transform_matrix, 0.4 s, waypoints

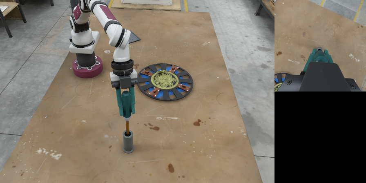R 303 -508 1001, 10 -32 -94, -95 -32 0, 28. Camera 385 -996 1563, -7 72 -69, 100 10 0
matrix: 0.298 -0.949 0.105 0.303 -0.893 -0.316 -0.321 -0.508 0.338 0.002 -0.941 1.001; gripper: 0.028

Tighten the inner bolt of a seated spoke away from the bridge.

matrix: 0.299 -0.949 0.104 0.303 -0.892 -0.316 -0.323 -0.507 0.339 0.004 -0.941 1.024; gripper: 0.000
